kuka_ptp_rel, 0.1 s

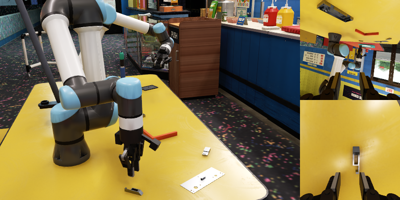R joints -75 -9 139 130 90 -38, 277 -706 89, 0 1 -100, -60 -80 -1, 30. L joints -10 30 81 47 42 28, 584 199 233, -45 -84 -30, 89 -43 -13, 30. Camera 168 -1568 618, 19 93 -32, 98 -21 -3

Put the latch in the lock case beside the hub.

R: PTP_REL {A1 -0.26, A2 1.04, A3 0.13, A4 1.18, A5 0.00, A6 -0.26}
